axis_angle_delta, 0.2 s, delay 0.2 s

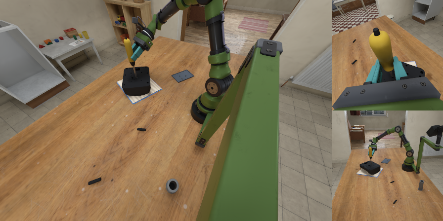R 467 14 224, 29 80 -53, 94 -34 0, 33. Camera 16 436 537, 29 -51 -81, -87 -49 0

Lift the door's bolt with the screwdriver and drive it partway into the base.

position: 0.1 -0.2 -0.6; rotation: 0.87 -0.19 -0.45 0.1; gripper: 0.0
